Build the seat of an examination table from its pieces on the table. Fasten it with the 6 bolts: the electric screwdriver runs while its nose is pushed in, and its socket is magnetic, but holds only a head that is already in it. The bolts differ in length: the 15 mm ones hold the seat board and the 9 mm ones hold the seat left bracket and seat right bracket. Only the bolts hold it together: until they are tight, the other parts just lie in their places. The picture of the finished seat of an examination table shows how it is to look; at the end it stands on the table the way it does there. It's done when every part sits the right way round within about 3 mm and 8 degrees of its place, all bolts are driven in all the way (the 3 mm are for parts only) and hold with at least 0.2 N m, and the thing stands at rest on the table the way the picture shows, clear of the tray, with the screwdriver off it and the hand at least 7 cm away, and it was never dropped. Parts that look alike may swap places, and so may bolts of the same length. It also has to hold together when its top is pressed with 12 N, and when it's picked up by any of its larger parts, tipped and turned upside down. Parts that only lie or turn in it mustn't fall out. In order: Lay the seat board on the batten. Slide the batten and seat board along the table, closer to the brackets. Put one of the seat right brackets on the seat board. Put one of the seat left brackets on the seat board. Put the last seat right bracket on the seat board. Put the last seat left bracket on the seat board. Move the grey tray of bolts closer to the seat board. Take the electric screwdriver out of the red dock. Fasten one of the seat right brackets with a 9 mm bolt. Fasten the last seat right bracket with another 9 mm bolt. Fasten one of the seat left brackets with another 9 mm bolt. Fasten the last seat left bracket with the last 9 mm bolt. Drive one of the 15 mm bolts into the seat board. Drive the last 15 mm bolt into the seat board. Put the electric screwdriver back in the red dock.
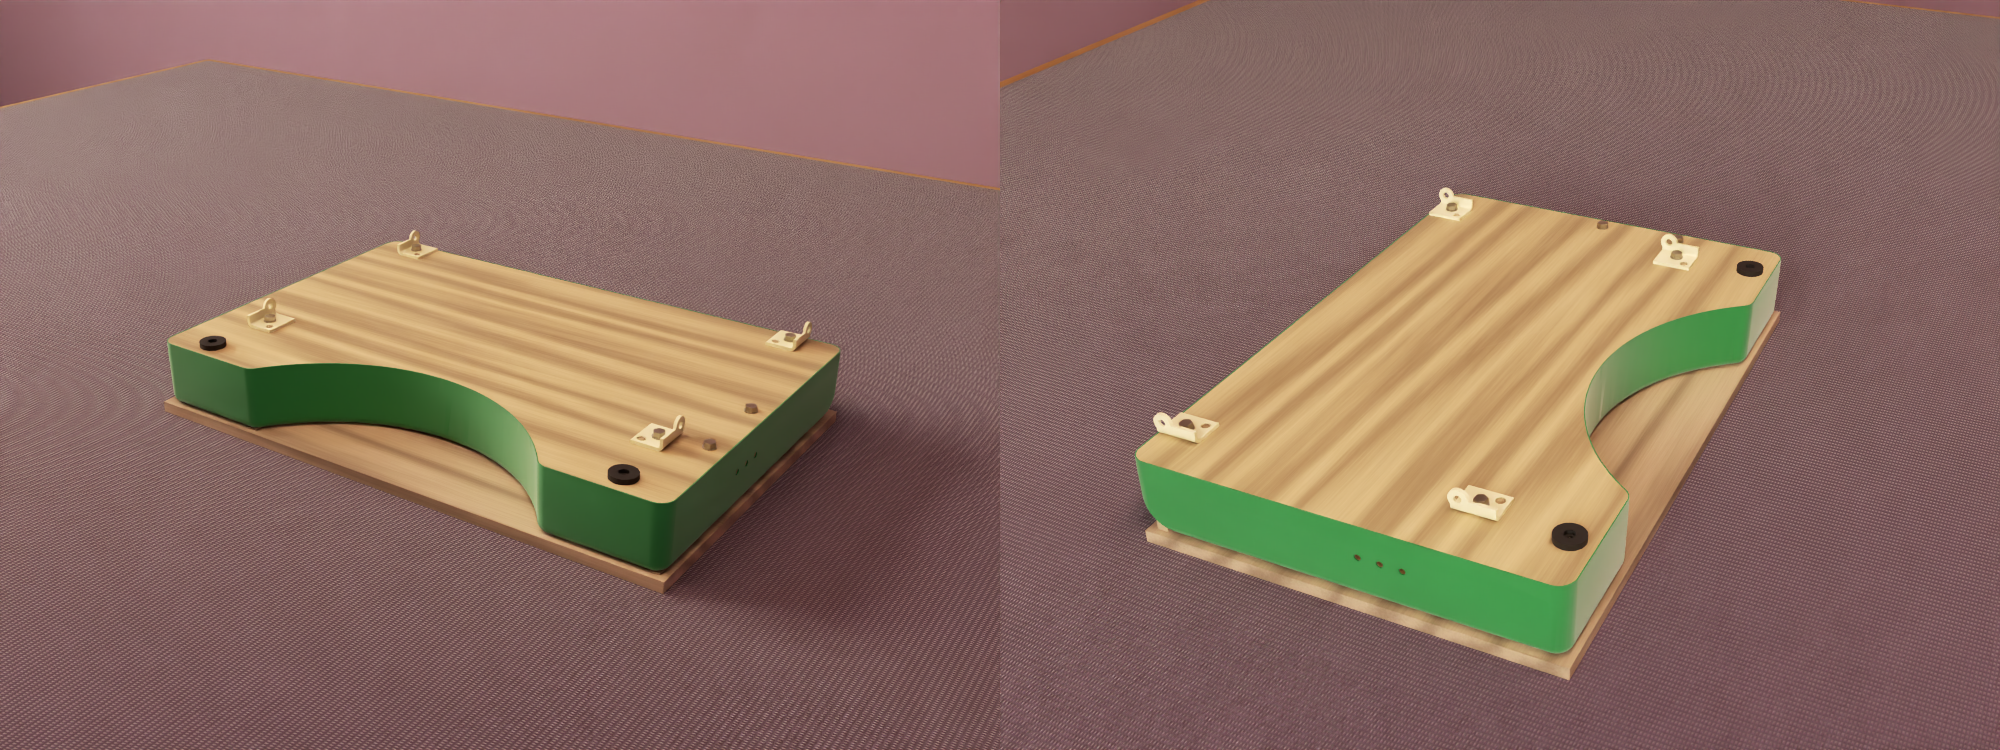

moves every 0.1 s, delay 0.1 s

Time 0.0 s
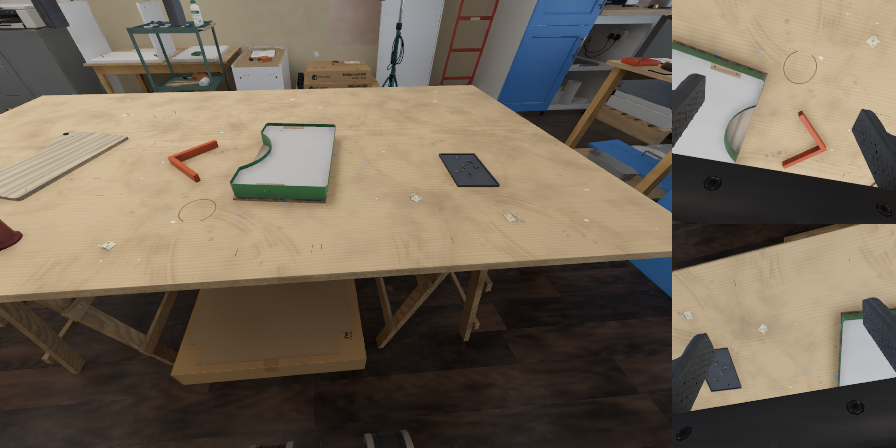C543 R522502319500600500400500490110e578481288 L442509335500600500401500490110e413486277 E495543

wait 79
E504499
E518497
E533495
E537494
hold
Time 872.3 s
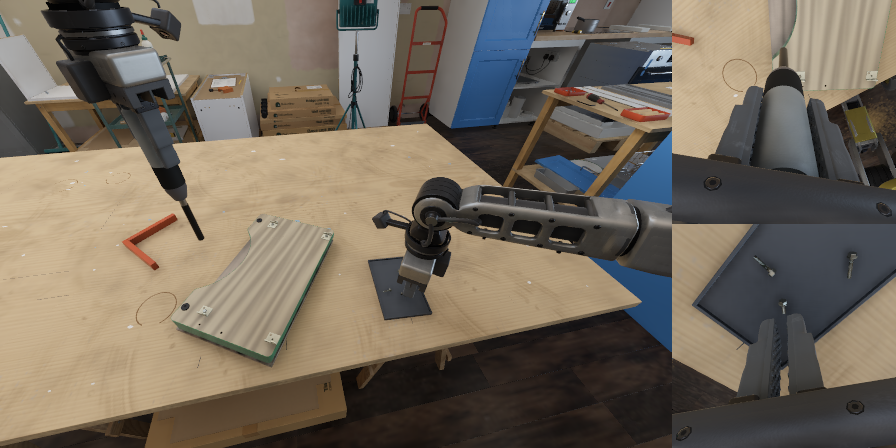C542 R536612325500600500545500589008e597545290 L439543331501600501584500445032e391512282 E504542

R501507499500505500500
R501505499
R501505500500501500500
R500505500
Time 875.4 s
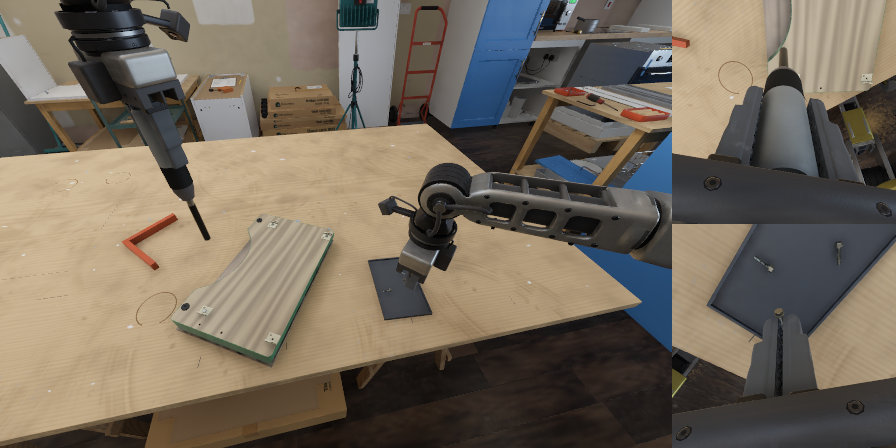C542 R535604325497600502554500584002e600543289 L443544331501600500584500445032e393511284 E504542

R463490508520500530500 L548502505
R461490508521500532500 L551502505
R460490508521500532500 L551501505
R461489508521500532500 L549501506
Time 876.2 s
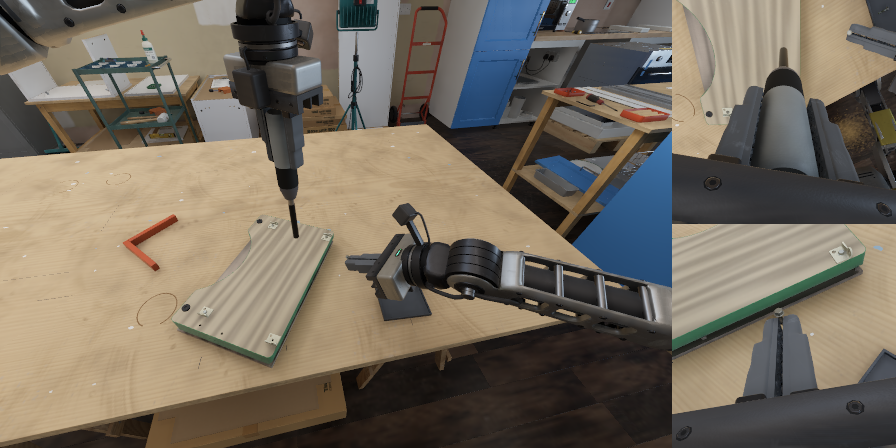C542 R503596331426547548554500584002e608564272 L483546336501600500584500445032e421507301 E504542

R473492510510500514500e474537491 L510500501
R482496509
R490498505 L500499500
hold
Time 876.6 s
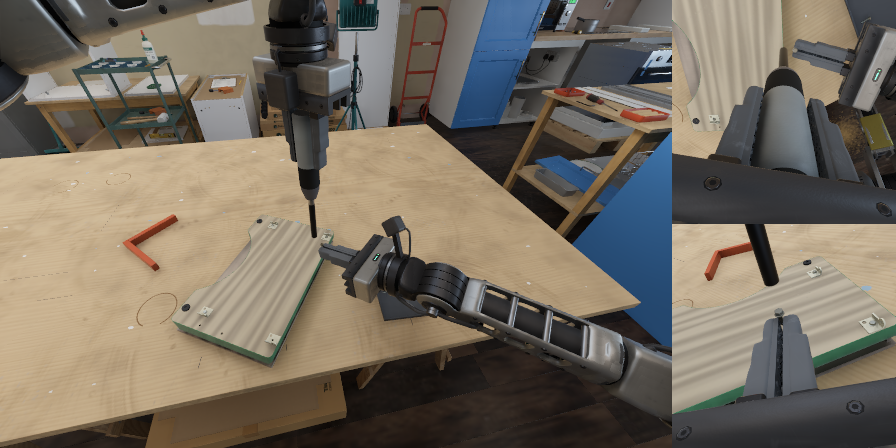C542 R492592335418522553554500584002e598579268 L489547337501600501584500445032e426507302 E504542

R500500500
hold
hold
hold
hold
hold
hold
hold
hold
hold
hold
hold
hold
hold
hold
hold
hold
R500500500
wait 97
R501500500499501498500
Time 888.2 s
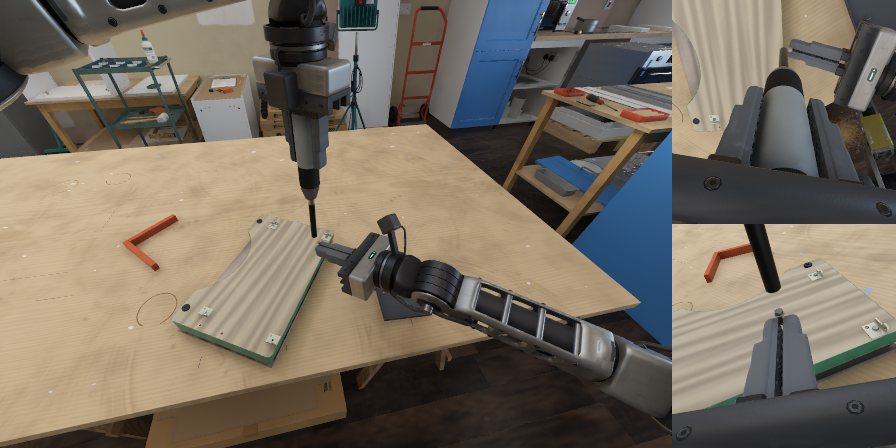C542 R491592335418522553554500584002e598579269 L489547337501600501584500445032e426506302 E504542

R501500500497501496500 L499498500
hold
hold
R501500499
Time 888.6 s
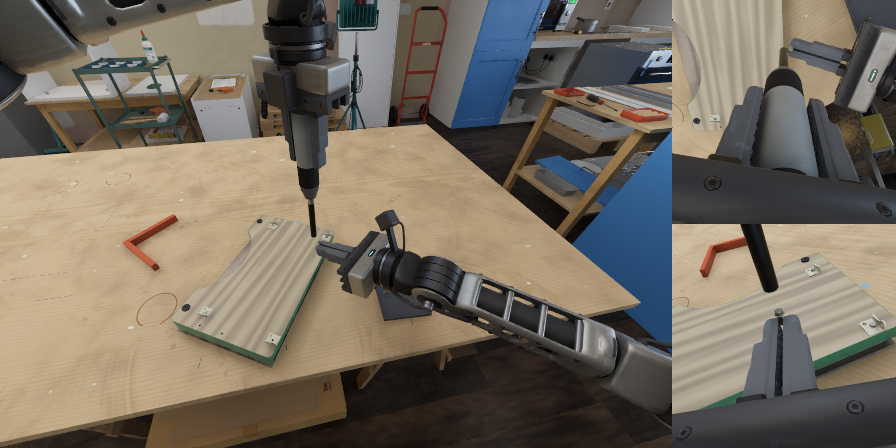C542 R491592335419526553555500584002e598578270 L489547337501600501584500445032e426506302 E504542

hold
R500500500
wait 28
L501499500
L504502498
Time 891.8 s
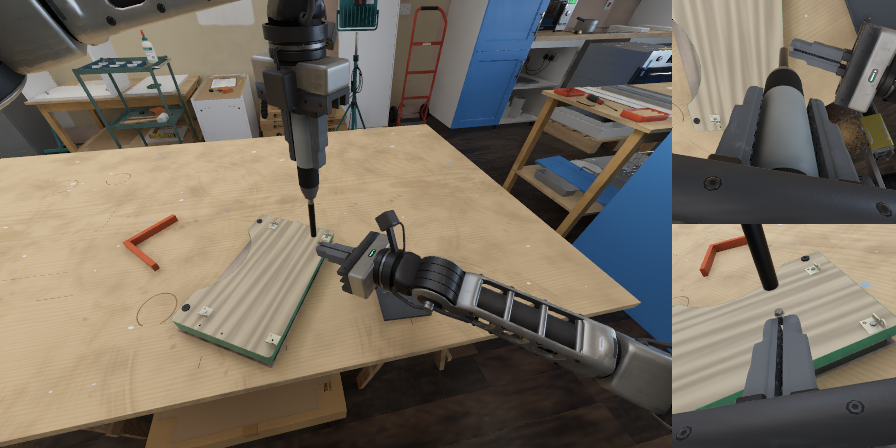C542 R491592335419526553555500584002e598578269 L489547337501600501584500445032e426506302 E504542

L506504496
L506505496
R500499500 L504504498
L502504499
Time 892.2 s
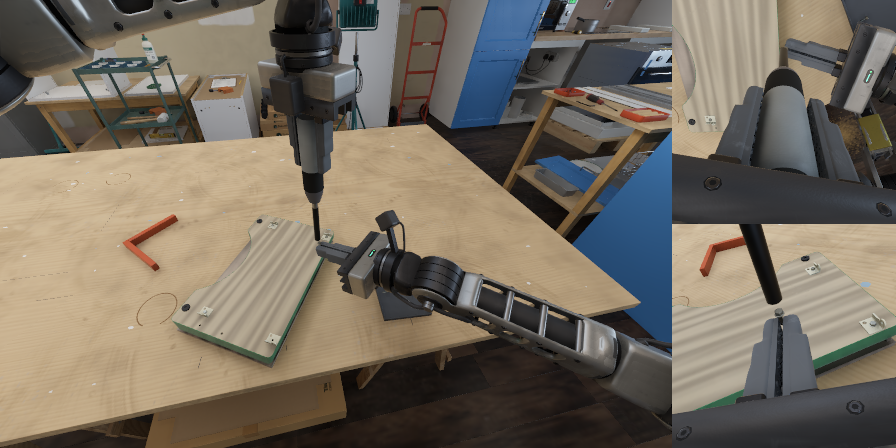C542 R491592335419526553555500584002e598578269 L491549335501600501584500445032e427507303 E504542

L500503499
hold
hold
L500500500
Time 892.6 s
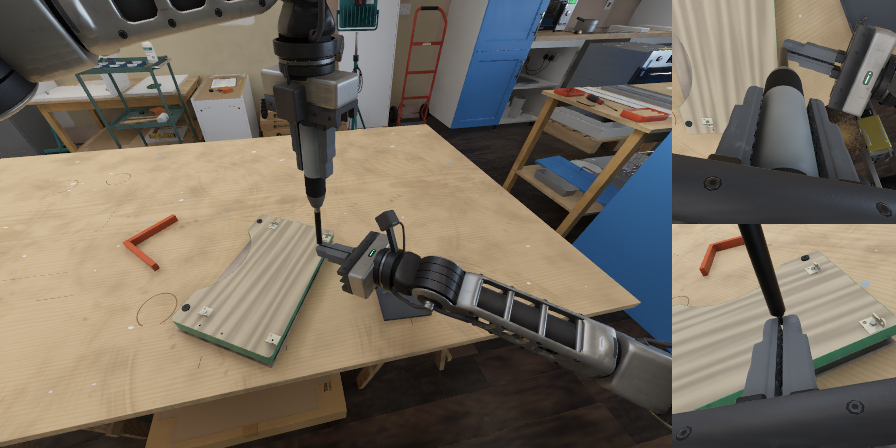C542 R491592335419527553555500584002e598578270 L491550335501600501584500445032e427508303 E504542

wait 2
L500500500500502500500
L500500500500509500500
L500500499500516500500
L500500499500520500500
